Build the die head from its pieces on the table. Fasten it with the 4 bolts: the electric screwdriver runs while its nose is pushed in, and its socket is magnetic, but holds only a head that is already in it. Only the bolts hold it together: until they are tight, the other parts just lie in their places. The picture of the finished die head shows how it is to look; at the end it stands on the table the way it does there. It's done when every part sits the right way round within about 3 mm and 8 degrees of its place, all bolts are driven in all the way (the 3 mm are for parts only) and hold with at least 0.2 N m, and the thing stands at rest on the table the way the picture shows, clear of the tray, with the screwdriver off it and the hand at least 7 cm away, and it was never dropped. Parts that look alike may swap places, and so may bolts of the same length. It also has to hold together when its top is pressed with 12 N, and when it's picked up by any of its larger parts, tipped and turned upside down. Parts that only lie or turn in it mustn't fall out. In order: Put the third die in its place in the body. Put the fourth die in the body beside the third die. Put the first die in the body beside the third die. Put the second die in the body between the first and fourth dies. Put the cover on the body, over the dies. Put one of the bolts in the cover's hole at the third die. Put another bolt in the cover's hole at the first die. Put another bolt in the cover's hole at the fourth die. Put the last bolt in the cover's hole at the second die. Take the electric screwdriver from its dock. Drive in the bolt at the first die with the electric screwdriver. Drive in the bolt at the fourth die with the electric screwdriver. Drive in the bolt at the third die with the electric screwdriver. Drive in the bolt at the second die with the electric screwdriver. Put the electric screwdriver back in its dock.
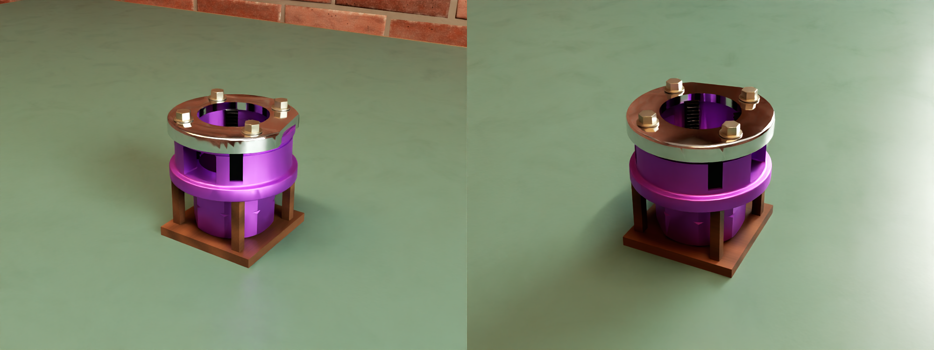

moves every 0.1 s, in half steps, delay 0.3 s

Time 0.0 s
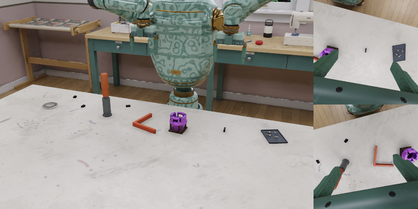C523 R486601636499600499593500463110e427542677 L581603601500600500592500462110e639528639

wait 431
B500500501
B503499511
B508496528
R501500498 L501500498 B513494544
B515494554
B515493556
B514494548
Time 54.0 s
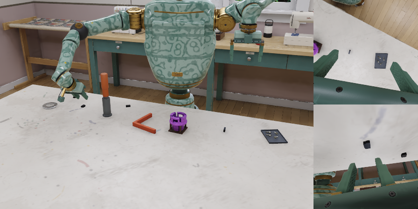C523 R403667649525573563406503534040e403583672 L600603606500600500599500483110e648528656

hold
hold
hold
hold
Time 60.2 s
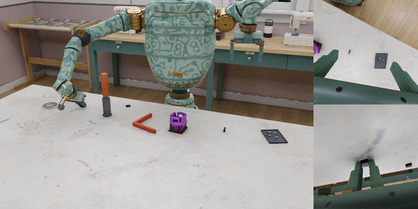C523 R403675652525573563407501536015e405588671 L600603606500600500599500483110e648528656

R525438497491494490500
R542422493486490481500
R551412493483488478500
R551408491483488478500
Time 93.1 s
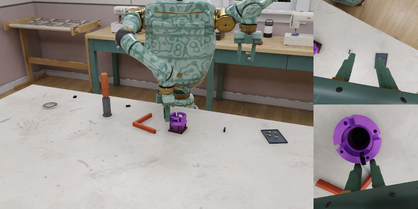C523 R512662582499600499517499402018e465579630 L600603605500600500599500483040e648528656

R477462519
R459458533
R443452544
R436448550
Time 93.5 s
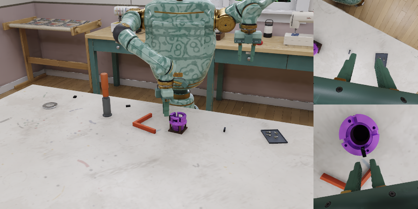C523 R510655583499600499517499402018e459573630 L600603606500600500599500483040e648528656

R435446553
R435446553
R437448554
R437450554
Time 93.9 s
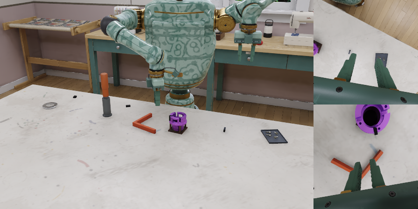C523 R498644592499600498517499402018e442563635 L600603606500600500599500483040e648528656

R436448551
R436448551
R438450550
R442454547
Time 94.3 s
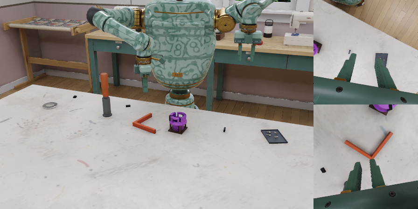C523 R484633604500600498517498402018e426554646 L600603606500600500599500483040e648528656

R452460539
R467472528
R482484518
R493494508
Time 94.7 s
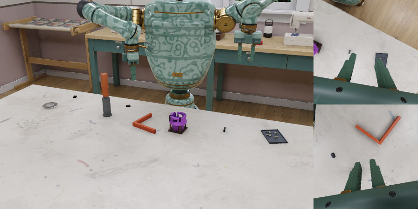C523 R471622614500600498517498402018e415549658 L600603606500600500599500483040e648528656

hold
hold
hold
hold
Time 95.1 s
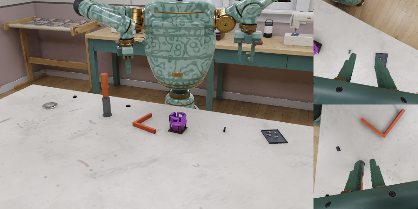C523 R468620617499600499517499402018e413548661 L600603606500600500599500483040e648528656

L504500500
L517504496496498498500
L535512488492496499500
L553524481490494498500
L570534477488492497500
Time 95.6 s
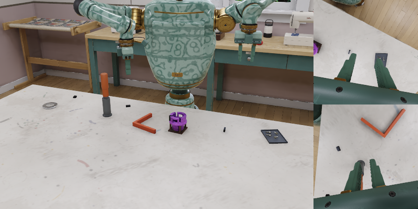C523 R468620617499600499517500402018e413548661 L601603605500600500599500484040e649528656

L583548478486492497500
L586564481484492496500
L582580484483494493500
L571596486483498493500e541612527
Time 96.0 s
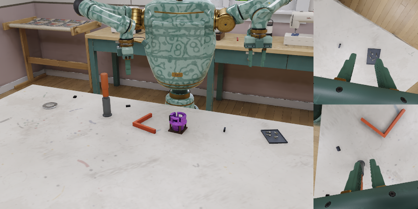C523 R468620617499600499517500402018e413548661 L614610601501600492599498489040e655535660

L550612488485502494500e532626522
L522620488487504495500e516632513
L489620485486504498500e501636503
Re500502500 L451610471485502505500e485632489
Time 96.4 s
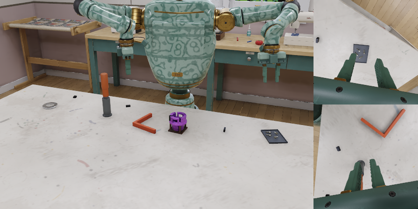C523 R468620617499600499517500402018e413548661 L631632597505598479599493492040e667562667

L420596463485504511500e469624476
L395582461483508510500e455614467
L381574464484512508500e447602461
L371552460482516508500e442584457
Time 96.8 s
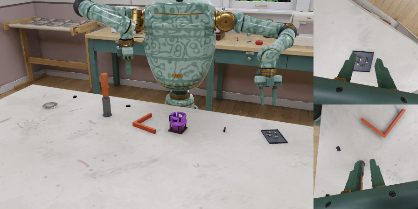C523 R468619616499600499517499402018e413549661 L625653592502596471599495490040e666585667

L371534467482516508500e440570456
L381518473484516507500e445554460
L398510480485514505500e452538465
L420504485488512504500
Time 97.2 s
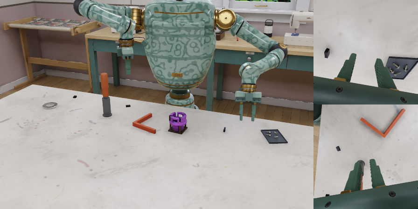C523 R468620617499600499517500402018e413548661 L599668584493592461598499481040e655607659

L445498491490508503500
L474498496496504500500
hold
hold
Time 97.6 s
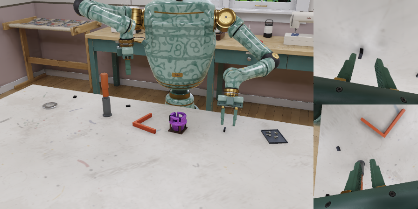C523 R468620617499600499517500402018e413548661 L578670579486587453596500471040e642618650

hold
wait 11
L499500502500500500477
L499504502
L498510499
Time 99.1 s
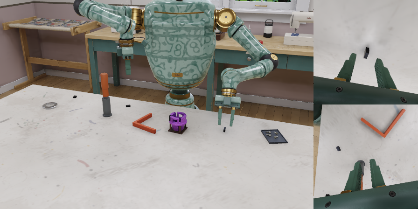C523 R468620617499600499517500402018e413548661 L577670579486587452596500471040e642618650

L499512497
L500510500
L500508500499502502500
L498510499
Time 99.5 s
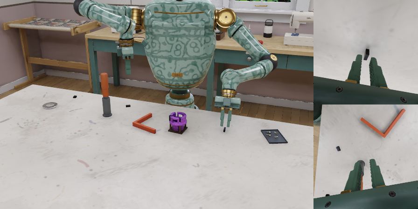C523 R468620617499600499517499402018e413548661 L577672579486587452596500471017e641619650

L498510499
L498510499
L500506500e500496496
L500504500
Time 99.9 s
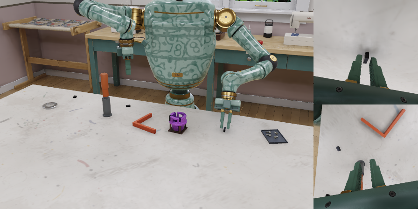C523 R468620617499600499517499402018e413548661 L577674578485587452595500470017e641620651

L502502501
L499504502
L500504500
L500498500
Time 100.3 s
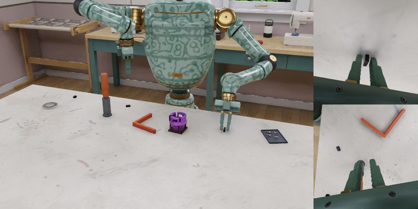C523 R468620617499600499517499402018e413548661 L577676578485587452595500470017e641619650

hold
hold
hold
hold
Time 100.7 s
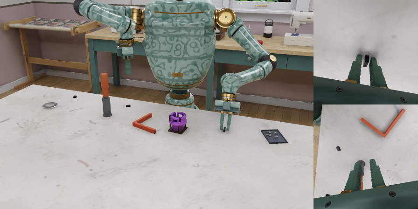C523 R468620617499600499517500402018e413548661 L577676578485587452595500470017e641619650

hold
L500500500500500500483
hold
hold
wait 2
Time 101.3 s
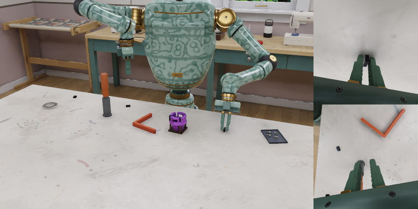C523 R468620617499600499517500402018e413548661 L577676578485587452595500470007e641619650

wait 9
L499496502
L496482505503498503500
L493472508508496507500
L486476514515492515500
L479486520521486522500
L476494522525484523500
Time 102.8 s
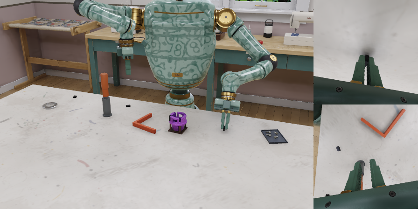C523 R468620617499600499517500402018e413548661 L576673579484587454596503471007e641619650

L476496522528486522500
L476496522528486522500
L476496522528484522500
L476498522528484520500
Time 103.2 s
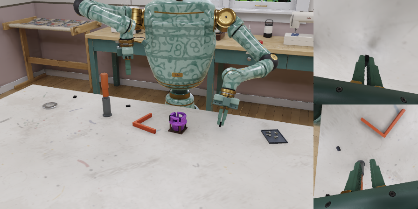C523 R468620617499600499517500402018e413548661 L571671584473591468596523485007e641618648

L476498522529484518500
L476498522530484517500
L476498522531484515500
L475498524531486515500
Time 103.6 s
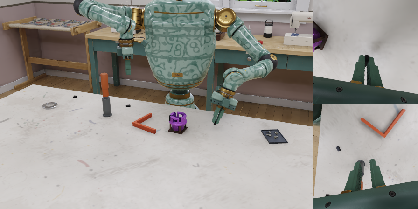C523 R468620617499600499517500402018e413548661 L566670588462591484592539503007e639618647

L476498522533486515500
L476496522533486514500
L476496522534486512500
L476498522533486509500
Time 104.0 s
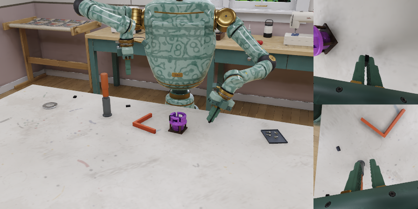C523 R468620617499600499517499402018e413548661 L560670593452588500585546524007e637618645

L476498522536486508500
L476498522536488508500
L474498522534488507500
L476498522534488505500
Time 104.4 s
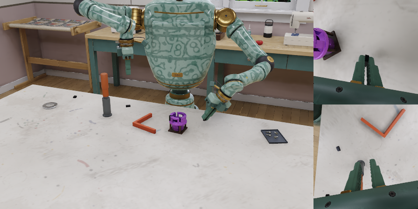C523 R468620617499600499517499402018e413548661 L555670598445582517578543545007e634619642

L475498524537488504500
L476498522538490503500
L476500522536492502500
L478502523536492502500
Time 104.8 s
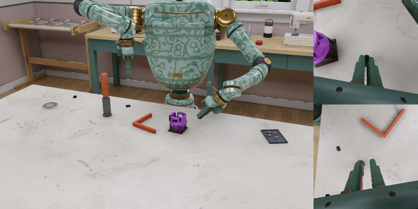C523 R468620617499600499517499402018e413548661 L549669603439572533571532562007e629620640

L478502523537492500500
L478500521535494499500
L479504520529496499500
L487514512518496499500
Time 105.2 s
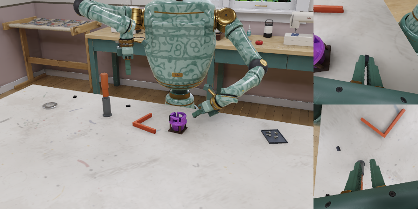C523 R468620617499600499517499402018e413548661 L544670608436560548567513573007e624621637

L495520507509498499500
L498514504
hold
hold
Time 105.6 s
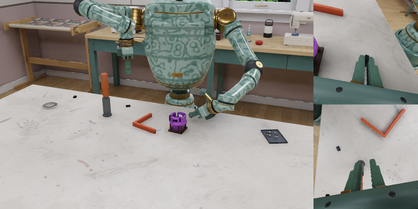C523 R468620617499600499517499402018e413548661 L541672611435552555565501576007e619623636

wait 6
L500502500
L500506500500498500500
L500506500
L500504500
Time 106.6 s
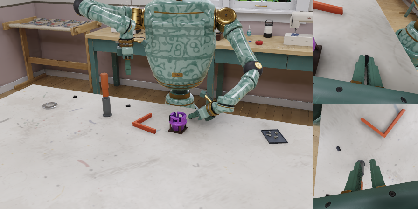C523 R468620617499600499517500402018e413548661 L541673611435553555565501576007e618623636

L500498500
hold
hold
hold
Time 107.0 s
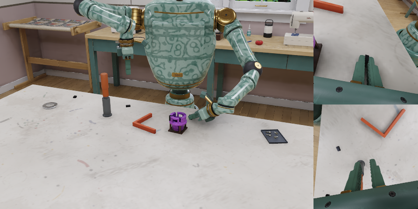C523 R468620617499600499517499402018e413548661 L541674611435552555564501577007e618624636

hold
hold
L500500500500500500515
L502500501500500500512
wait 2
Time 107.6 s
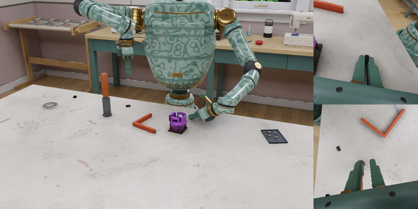C523 R468620617499600499517500402018e413548661 L541674611435553554564501577007e618624636

hold
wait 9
L499500502497500497500
L500500500492500493500
L503498499488500487500
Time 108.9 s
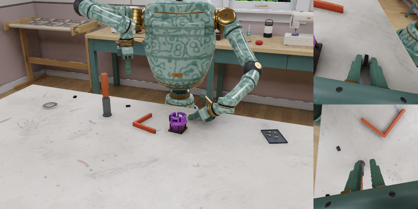C523 R468620617499600499517500402018e413548661 L541674611435553554564501577019e618624636

L503498497483500478500
L503500497478500474500
L503500497478500474500
L503500497478500474500
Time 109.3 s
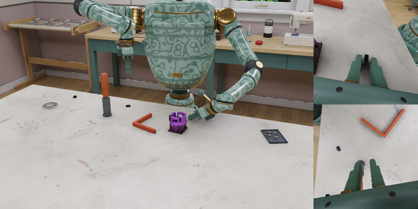C523 R468620617499600499517500402018e413548661 L541674610439561551564501576019e620623636

L503498497476500473500
L505498498476500473500
L505498498476500473500
L503500497477500471500
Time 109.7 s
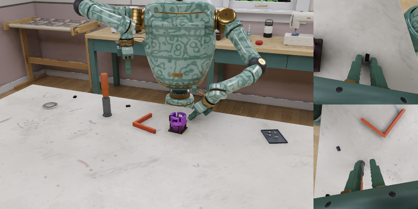C523 R468620617499600499517500402018e413548661 L542674610454580539565501576019e623619634

L503500497479500472500
L503500497479502472500
L505500498476502473500
L503500497478500474500
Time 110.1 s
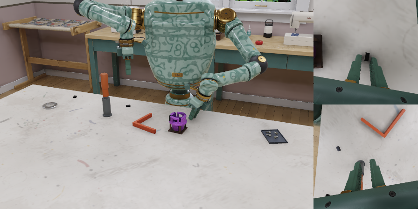C523 R468620617499600499517500402018e413548661 L543674609472593523565500576019e622615631

L503498497479500476500
L503498499484500481500
L503500499488500487500
L500500500494500493500
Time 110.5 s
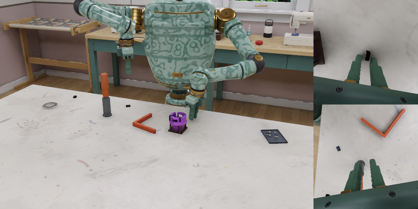C523 R468620617499600499517500402018e413548661 L544675608491599507565500576019e618613627

hold
L500498500
hold
hold
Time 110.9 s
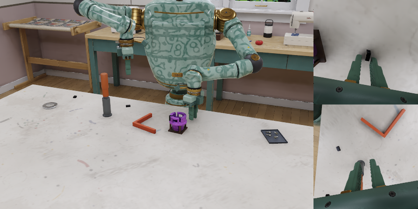C523 R468620617499600499517500402018e413548661 L544675608500600500565500576019e614612624

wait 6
L501502503
L501506503
L499510502
L499510502
L499506502
